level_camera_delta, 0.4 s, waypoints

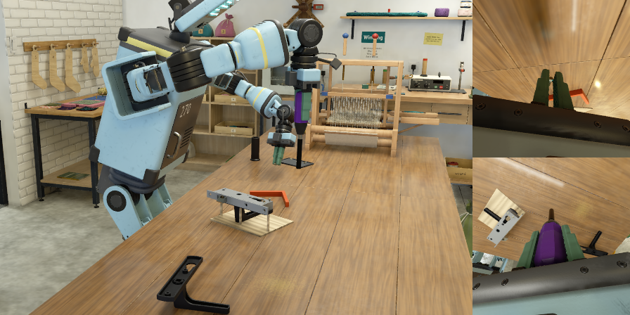R 174 234 1401, 0 100 0, 28 0 -96, 34. L 173 561 2160, -20 89 -42, 79 -11 -61, 8. Base. Camera 637, 0 24 97, 100 -1 0

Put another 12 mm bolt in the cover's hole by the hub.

R500498500500500500466 L477491410470551479492 B500500500
